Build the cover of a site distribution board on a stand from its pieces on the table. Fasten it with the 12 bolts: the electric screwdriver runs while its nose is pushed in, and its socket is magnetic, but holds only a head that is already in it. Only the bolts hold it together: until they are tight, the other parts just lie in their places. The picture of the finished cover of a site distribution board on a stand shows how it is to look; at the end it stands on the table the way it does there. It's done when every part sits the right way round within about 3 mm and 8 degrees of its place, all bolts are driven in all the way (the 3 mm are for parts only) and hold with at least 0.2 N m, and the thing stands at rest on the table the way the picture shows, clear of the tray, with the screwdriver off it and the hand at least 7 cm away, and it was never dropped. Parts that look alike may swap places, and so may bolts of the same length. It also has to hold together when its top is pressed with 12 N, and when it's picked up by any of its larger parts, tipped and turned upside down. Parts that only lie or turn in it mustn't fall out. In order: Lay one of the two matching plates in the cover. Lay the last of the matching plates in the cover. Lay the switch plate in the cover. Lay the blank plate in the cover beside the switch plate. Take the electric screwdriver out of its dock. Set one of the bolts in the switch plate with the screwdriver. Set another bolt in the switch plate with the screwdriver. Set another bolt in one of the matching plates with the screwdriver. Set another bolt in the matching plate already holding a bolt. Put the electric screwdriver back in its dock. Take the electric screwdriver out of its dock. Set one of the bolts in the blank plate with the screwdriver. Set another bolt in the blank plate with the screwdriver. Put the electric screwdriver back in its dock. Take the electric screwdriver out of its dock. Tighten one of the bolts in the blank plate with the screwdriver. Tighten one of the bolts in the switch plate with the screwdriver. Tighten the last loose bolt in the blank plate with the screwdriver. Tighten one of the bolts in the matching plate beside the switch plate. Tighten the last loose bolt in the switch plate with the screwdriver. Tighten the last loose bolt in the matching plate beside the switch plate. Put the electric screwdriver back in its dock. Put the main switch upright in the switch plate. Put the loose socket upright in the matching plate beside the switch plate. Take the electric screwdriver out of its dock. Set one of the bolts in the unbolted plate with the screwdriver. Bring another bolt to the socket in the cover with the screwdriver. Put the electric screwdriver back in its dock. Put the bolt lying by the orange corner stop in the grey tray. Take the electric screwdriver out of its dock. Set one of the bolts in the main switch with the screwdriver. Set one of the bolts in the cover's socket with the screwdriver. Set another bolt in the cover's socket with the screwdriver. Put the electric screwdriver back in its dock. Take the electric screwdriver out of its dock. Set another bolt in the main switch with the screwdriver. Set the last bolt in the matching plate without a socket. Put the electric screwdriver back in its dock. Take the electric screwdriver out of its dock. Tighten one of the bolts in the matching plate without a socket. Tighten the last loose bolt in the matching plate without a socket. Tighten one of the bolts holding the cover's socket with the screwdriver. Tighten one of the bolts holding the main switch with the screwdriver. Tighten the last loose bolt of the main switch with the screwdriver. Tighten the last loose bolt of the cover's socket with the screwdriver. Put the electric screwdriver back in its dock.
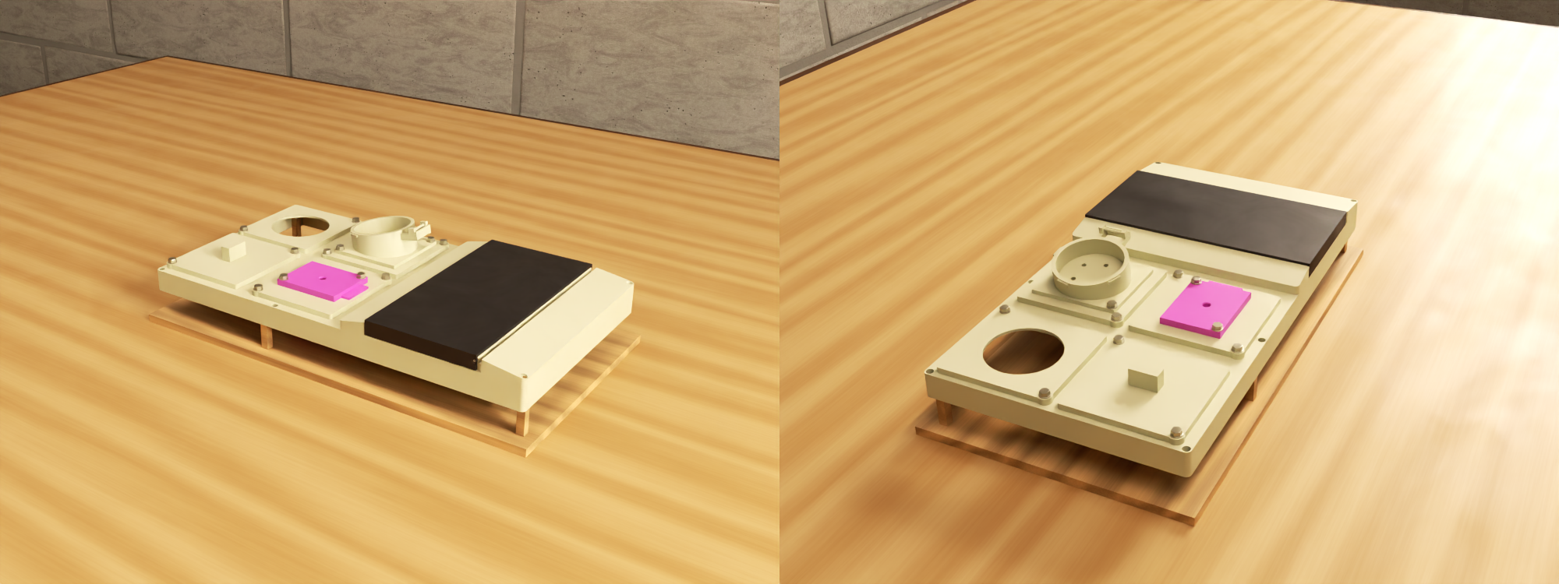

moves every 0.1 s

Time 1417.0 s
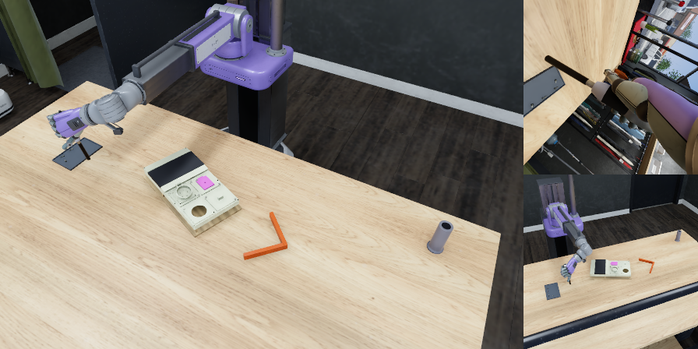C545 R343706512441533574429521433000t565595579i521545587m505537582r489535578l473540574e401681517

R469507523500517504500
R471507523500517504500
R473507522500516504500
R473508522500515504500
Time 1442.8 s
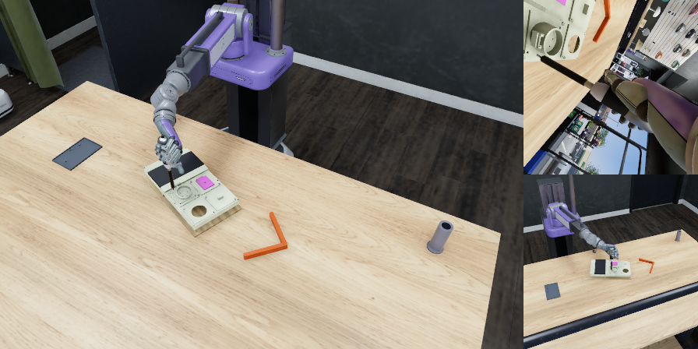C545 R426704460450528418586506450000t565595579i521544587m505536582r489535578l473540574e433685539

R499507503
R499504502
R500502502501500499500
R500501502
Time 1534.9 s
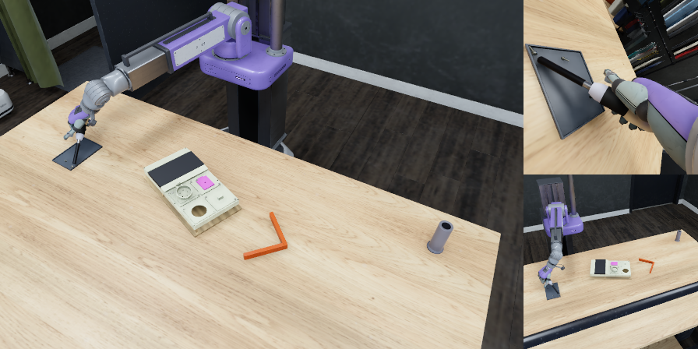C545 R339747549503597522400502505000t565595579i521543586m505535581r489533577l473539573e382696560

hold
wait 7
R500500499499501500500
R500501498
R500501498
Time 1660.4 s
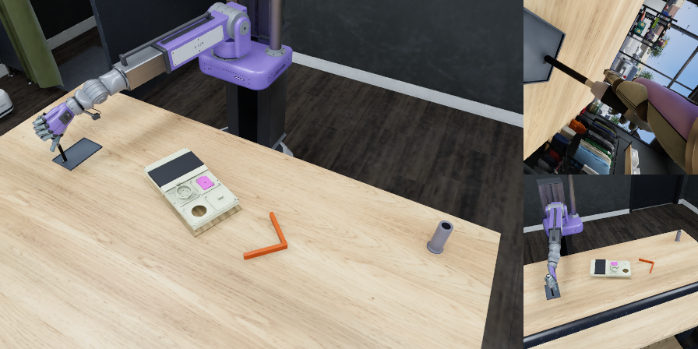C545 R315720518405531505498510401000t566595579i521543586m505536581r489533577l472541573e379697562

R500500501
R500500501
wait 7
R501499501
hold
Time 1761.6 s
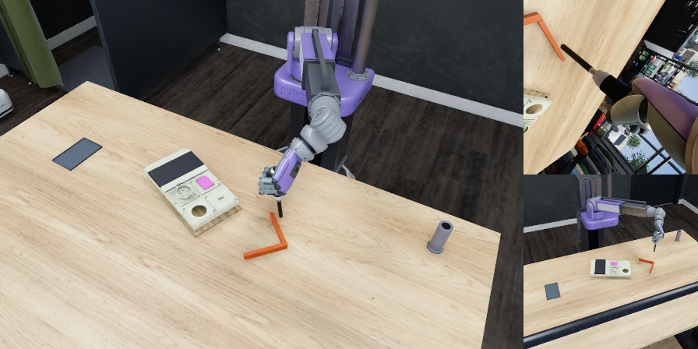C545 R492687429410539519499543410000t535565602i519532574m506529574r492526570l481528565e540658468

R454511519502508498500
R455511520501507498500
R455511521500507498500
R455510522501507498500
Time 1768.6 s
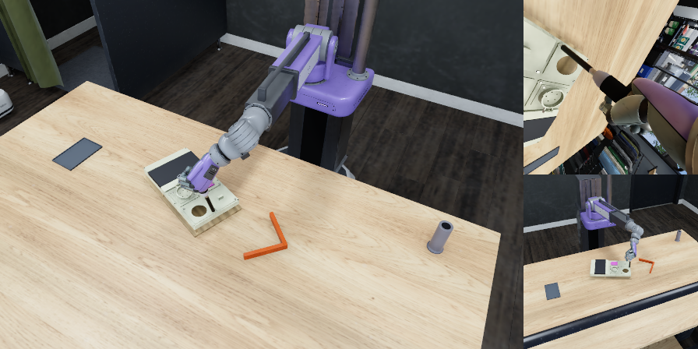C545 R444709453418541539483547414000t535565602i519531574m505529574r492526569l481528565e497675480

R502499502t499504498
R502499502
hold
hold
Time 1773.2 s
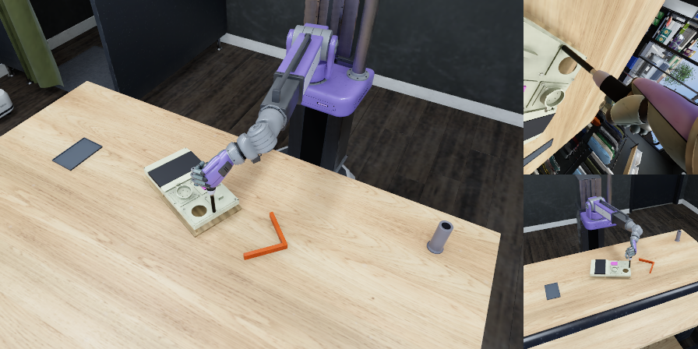C545 R450709457411530535476534409000t536565602i519531574m505529574r492526569l481528565e508682488

hold
R499502500
hold
hold
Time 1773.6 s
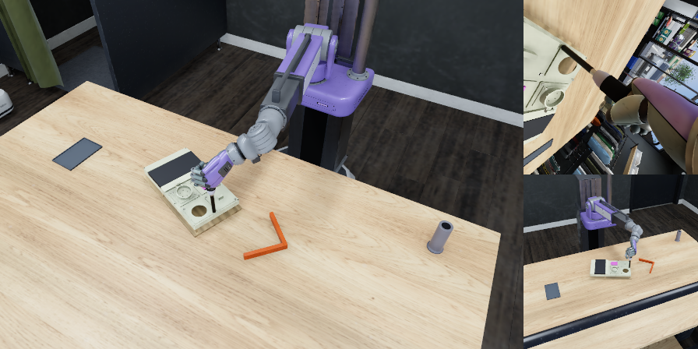C545 R450709457411530535476534409000t536565602i519531574m505529574r492526569l481528565e508682488

hold
hold
hold
R500502501
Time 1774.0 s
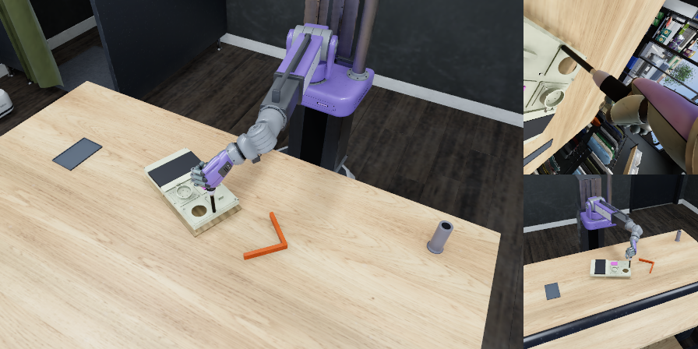C545 R450709457411530535476534409000t536565602i519531574m505529574r492526569l481528565e508682488

Rl501501499
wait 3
R500499500
R501497500l502501499
Ri501500479
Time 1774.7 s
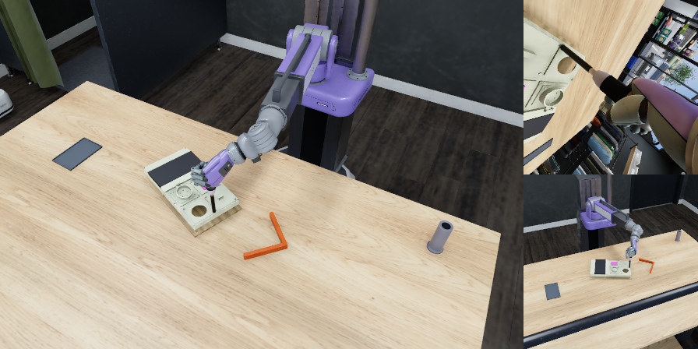C545 R451708457411530535476534409000t536565602i519531574m505529574r492526569l481529564e508682488

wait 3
Rl502500500
R500500500
hold
hold
R500499501l501500500
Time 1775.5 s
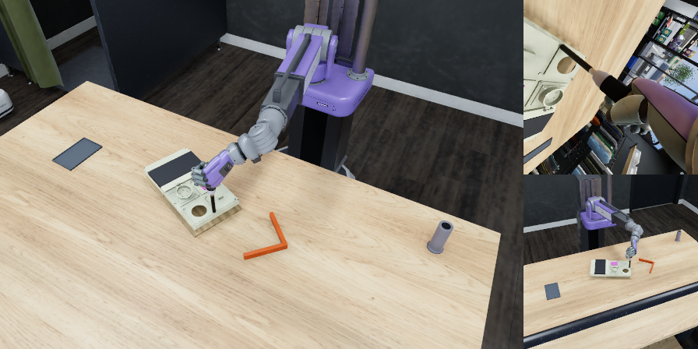C545 R451708456411529535476534409000t536565602i519531574m505529574r492526569l482529564e508682488

R496500501500500497500
R490502501500500492500
R485504501500500487500l501500500
R482507501500500484500
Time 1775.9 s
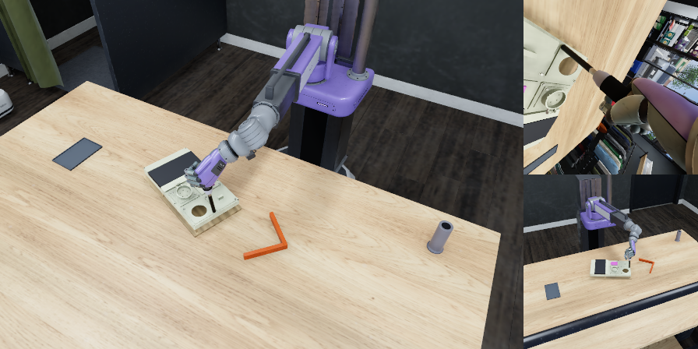C545 R446710457416541535480538410000t536565602i519531574m505529574r492526569l481528565e503679487

R481508501500500483500
R481509501500501483500
R483509501500501485500t499504498
R487507501499500488500
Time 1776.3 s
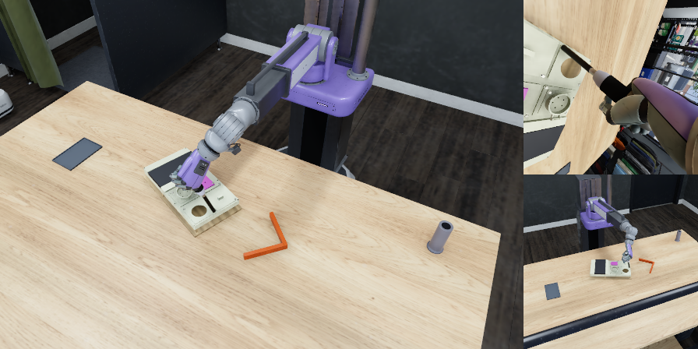C545 R439715456427558536489542410000t536565602i519531574m505529574r492526569l481528565e489674486

R493504501499500493500
R497500501
R500498501500500499500
R500496501
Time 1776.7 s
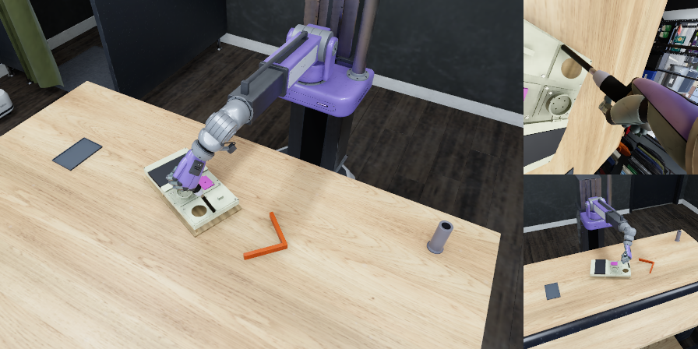C545 R438716456429561536491542410000t536565602i519531574m505529574r492526569l481528565e485674486

hold
Rt498505497i500500480
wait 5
R500498501
hold
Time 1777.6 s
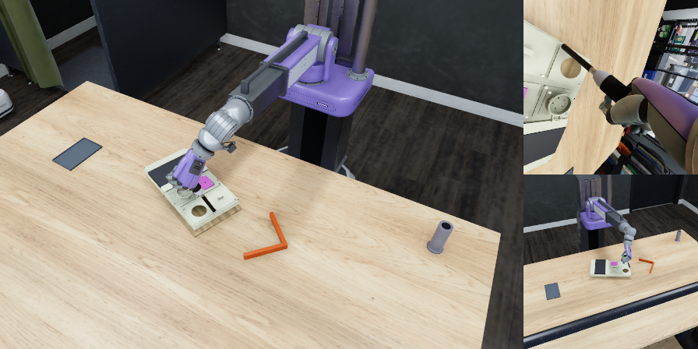C545 R438715456429561536491542410000t536565602i519531574m505529574r492526569l481528565e485673486

hold
Rt498504498
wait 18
Rt498503498
hold
hold
hold
hold
hold
hold
R500497501
R500494501
R499492502500502500500
R496489503501504501500
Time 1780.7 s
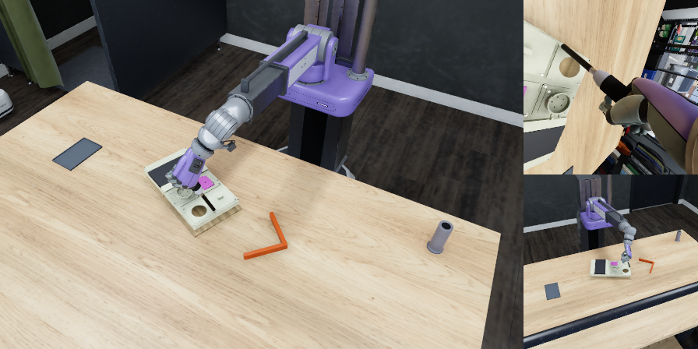C545 R438713457430561536490542410000t536565602i519531574m505529574r492526569l481528565e485672486

R492488504502508503500
R488489506503512504500
R486491508504514505500
R485492509505515506500
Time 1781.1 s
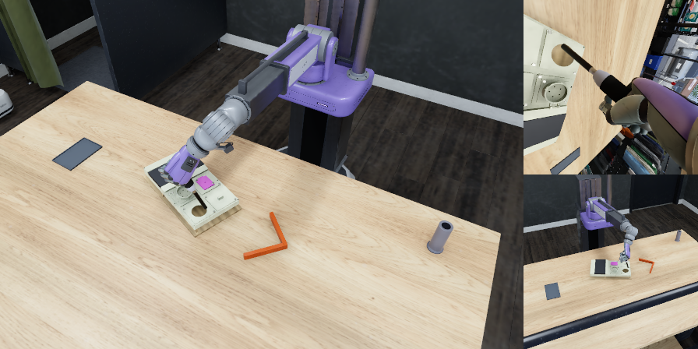C545 R433709459433555550474545415000t536565602i519531574m505529574r492526569l481528565e483670481

R484493509505516506500
R484493508505516506500
R485494507505515505500
R487497506504513505500
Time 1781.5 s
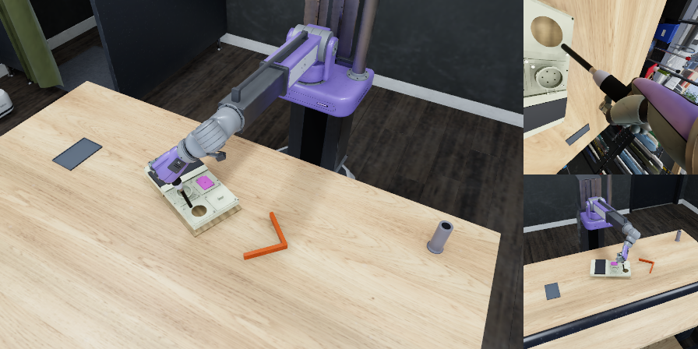C545 R427707463442545568451548427000t536565602i519531574m505529574r492526569l481528565e478671472

R489499505503510504500
R493500503502506502500
R497500502500503501500
hold
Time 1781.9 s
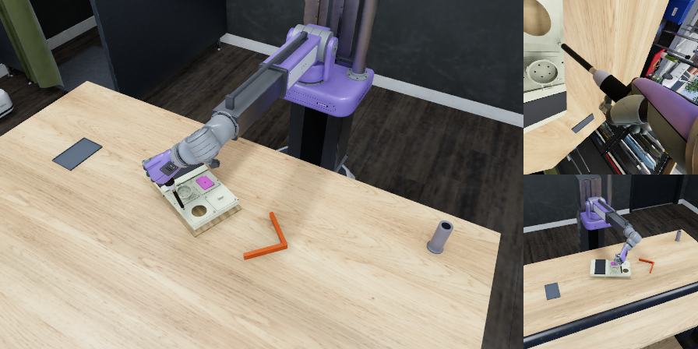C545 R424707464448540575442548434000t536565602i519531574m505529574r492526569l481528565e475673468

hold
hold
hold
hold
hold
Rt499504498
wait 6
R500500501
R499502501500500499500
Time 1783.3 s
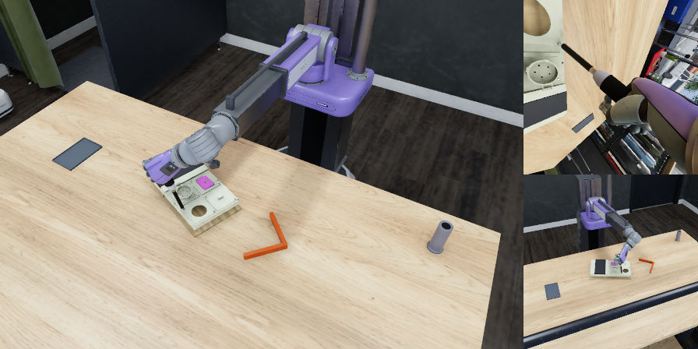C545 R424708464448540575442548434000t536565602i519531574m505529574r492526569l481528565e475673468

R500502501
R500501501t498504498
R500500501
R500501501
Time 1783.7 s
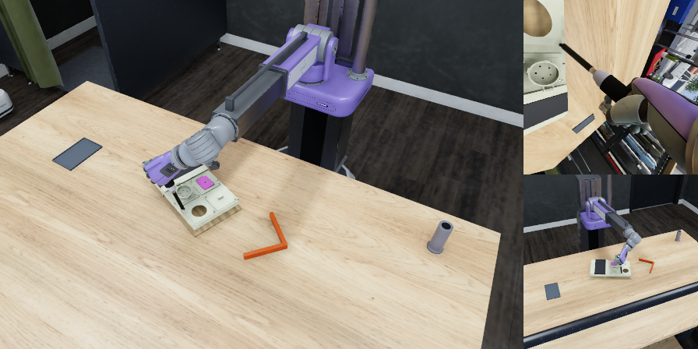C545 R424709464448540575442548434000t536565602i519531574m505529574r492526569l481528565e475674468

hold
R500500502
R500500502
hold
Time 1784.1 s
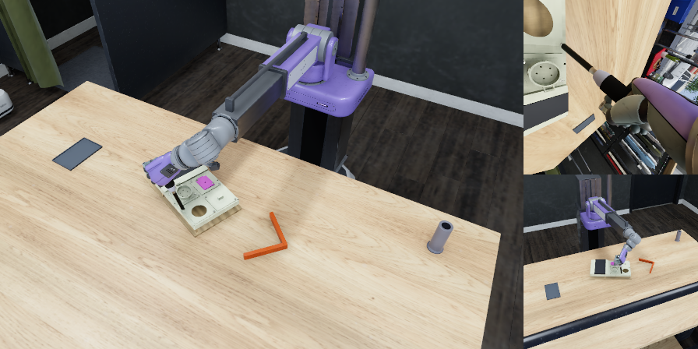C545 R424709465448540575442548434000t536565602i519531574m505529574r492526569l481528565e475675468

hold
hold
hold
R501499501
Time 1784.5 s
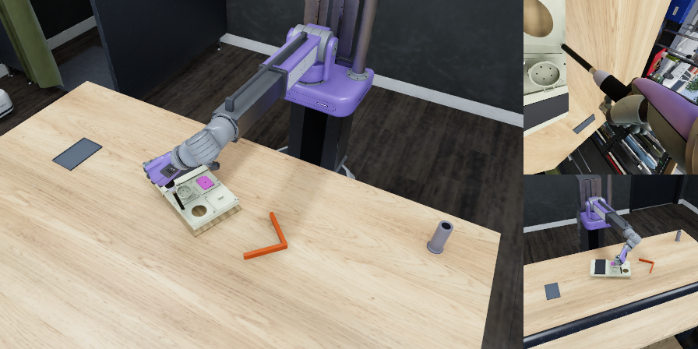C545 R424709465448540575442548434000t536565602i519531574m505529574r492526569l481528565e475675468

R501500501
R502500501
R502500501
R502500501
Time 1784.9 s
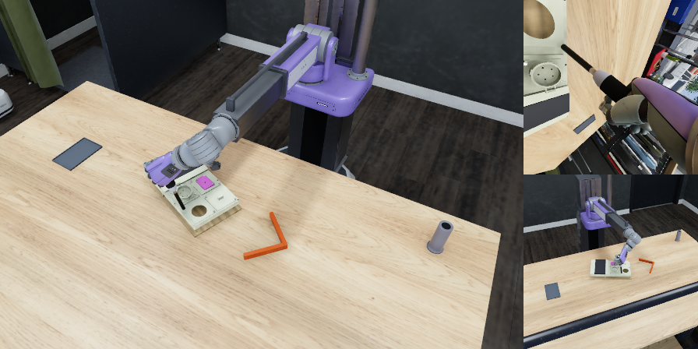C545 R425709465448541575442548434000t536565602i519531574m505529574r492526569l481528565e476675468

R502500501
R503500501
R503500501
hold
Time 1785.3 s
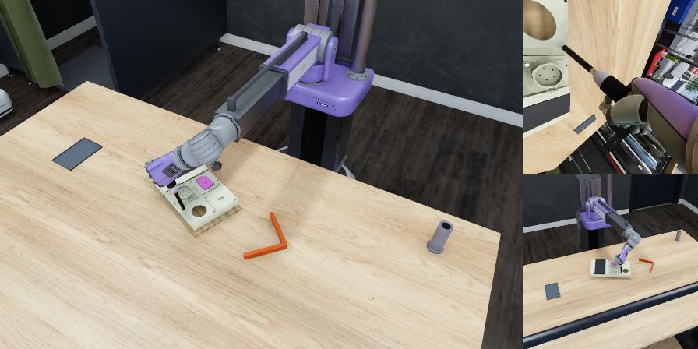C545 R425709465448541575442548434000t536565602i519531574m505529574r492526569l481528565e476675468

hold
hold
hold
hold
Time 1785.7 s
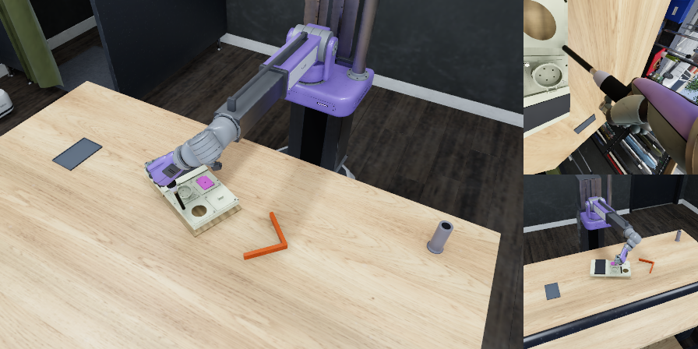C545 R425709465448541575442548434000t536565602i519531574m505529574r492526569l481528565e476675468

hold
R499500501
R499499502500500502500
R506497502500500507500
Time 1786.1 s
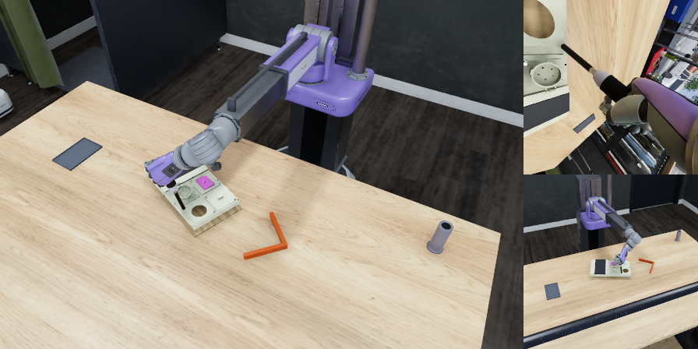C545 R425709465447539575441546434000t536565602i519531574m505529574r492526569l481528565e476675469

R514495501500500512500i501500481
R518494501500500514500
R517496501500500513500t498504497
R510499502500500508500
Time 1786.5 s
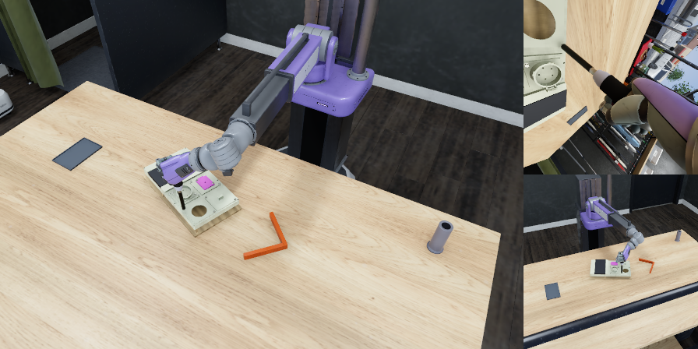C545 R432707465441530575434535434000t536565602i519531574m505529574r492526569l481528565e487680469

R503502502
R499504502
R499504501
hold
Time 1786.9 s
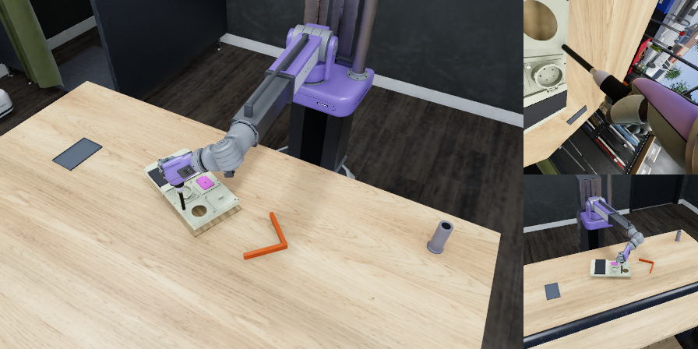C545 R432708465441530575433534434000t536566601i519531574m505529574r492526569l481528565e488681470

hold
Rt498503499
hold
hold
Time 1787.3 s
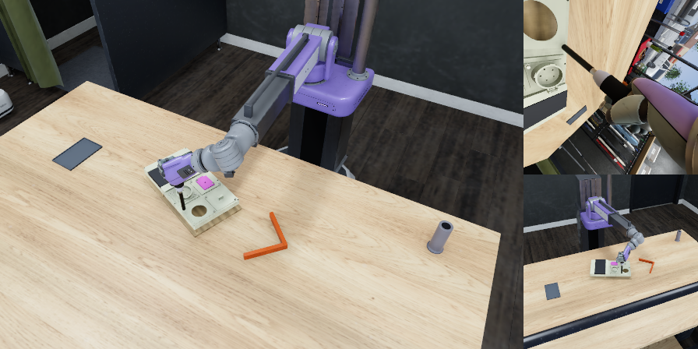C545 R432708465441530575433534434000t536565602i519531574m505529574r492526569l481528565e488681470

hold
hold
hold
hold
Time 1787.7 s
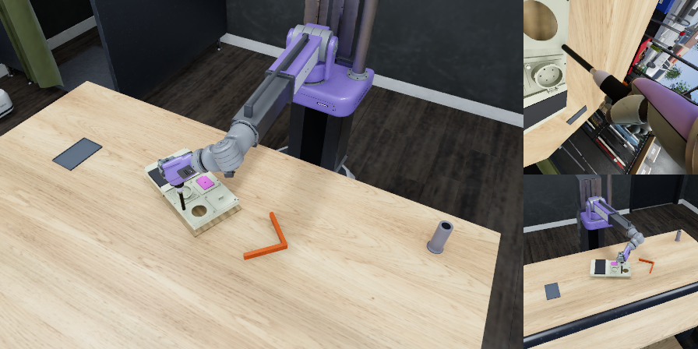C545 R432708465441530575433534434000t536565602i519531574m505529574r492526569l481528565e488681470

R500503502
R499504501t499503498
R499504501
hold
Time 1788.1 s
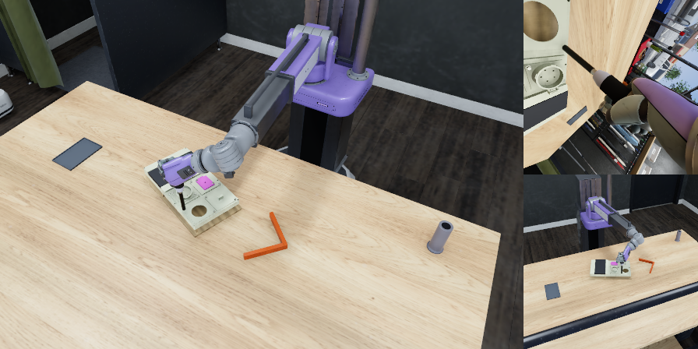C545 R432709465441530575433534434000t536565602i519531574m505529574r492526569l481528565e488682470

hold
hold
hold
hold
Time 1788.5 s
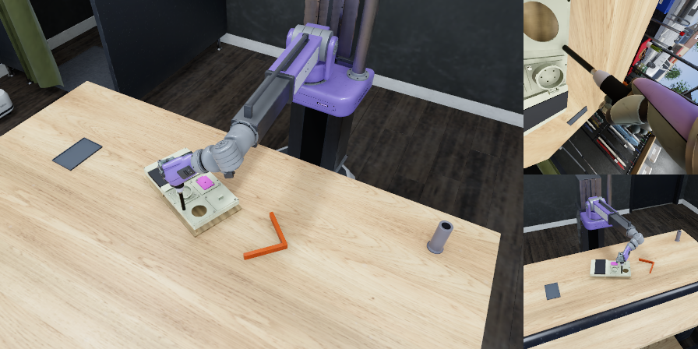C545 R432709465441530575434534434000t536565602i519531574m505529574r492526569l481528565e488682470

hold
R499503501
Rt498504498
hold
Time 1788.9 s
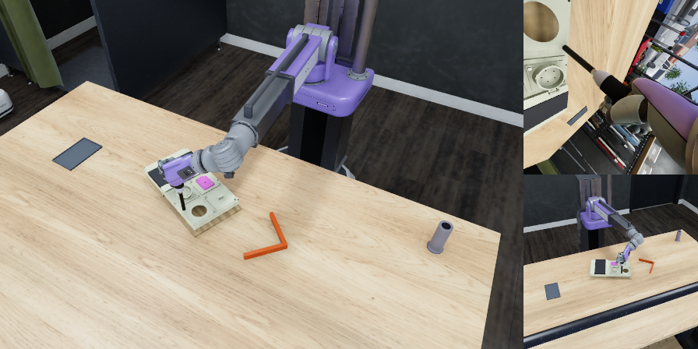C545 R432709465441530575434534434000t536565602i519531574m505529574r492526569l481528565e488682470

R500502501
hold
hold
hold
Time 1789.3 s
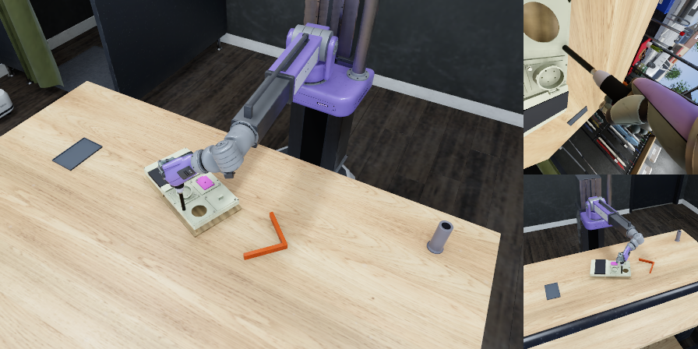C545 R432709465441530575434534434000t536565602i519531574m505529574r492526569l481528565e488682470

hold
hold
hold
hold
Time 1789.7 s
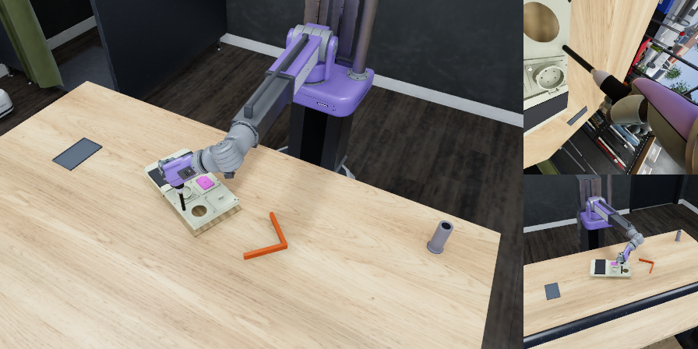C545 R432709465441530575434534433000t536565602i519531574m505529574r492526569l481528565e488682470

hold
hold
R499502501l501501499
R500501501
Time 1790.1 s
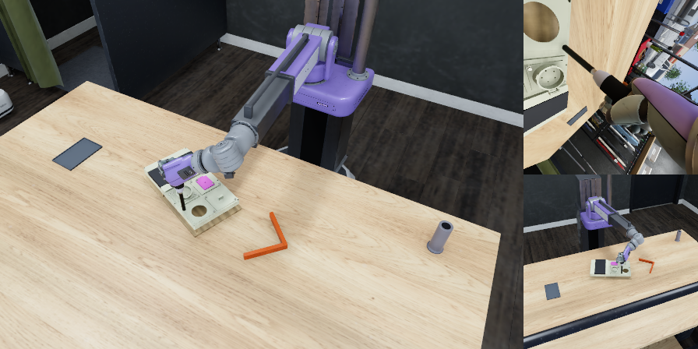C545 R432709465441530575434534434000t536565602i519531574m505529574r492526569l481528565e488682470

R500498500
R500497500
hold
Rl502500499
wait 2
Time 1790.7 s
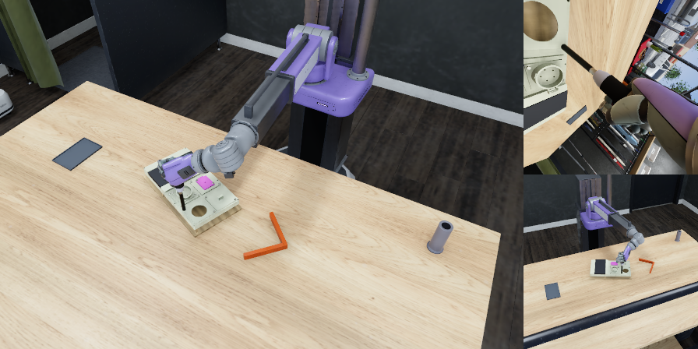C545 R432708465441529575433534434000t536565602i519531574m505529574r492526569l481528564e488682470

hold
R500501501l502501499
R500501500t499505497
R500500500
R501499503499500501500
R504500508495500503500
R507502514491500506500i500500481l503501499
